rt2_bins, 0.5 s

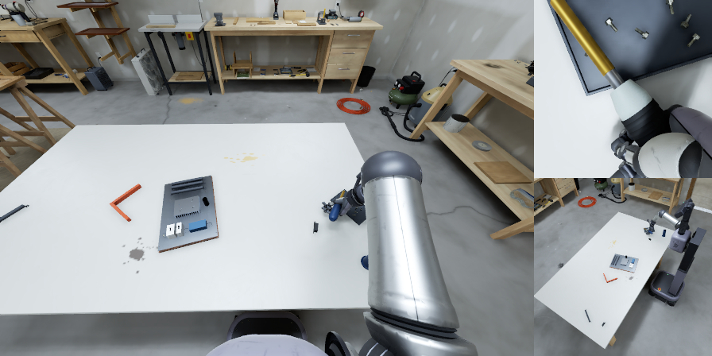R 531 -236 802, 42 80 -42, -35 -29 -89, 0, tips 14 56 98, 18 60 104, 4 32 101, -10 45 101. Base. Head 0 50. Camera 128 -1 1434, 65 0 -76, 0 -100 0

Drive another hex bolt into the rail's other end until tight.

0 130 128 131 149 114 117 255 128 128 128 128 128 128 128 128 128 128 128 128 128 128 128 128 128
